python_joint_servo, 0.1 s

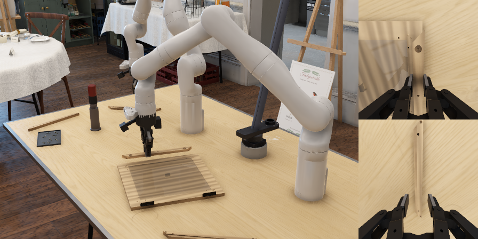R joints -81 28 -1 122 1 30 36, 117 -682 75, 0 0 -100, -69 -72 0, 40. L joints 63 52 10 73 -9 56 -32, 376 -168 62, 0 0 -100, -33 -94 0, 19. Camera 1166 1222 821, -52 -77 -37, -83 56 -2
right.servo_j([-1.418, 0.496, -0.010, 2.122, 0.016, 0.526, 0.633])
right.gripper.move(0.040)
left.servo_j([1.092, 0.899, 0.171, 1.276, -0.158, 0.977, -0.557])
left.gripper.move(0.019)

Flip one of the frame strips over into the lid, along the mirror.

left.servo_j([1.086, 0.897, 0.169, 1.289, -0.158, 0.967, -0.550])
left.gripper.move(0.000)
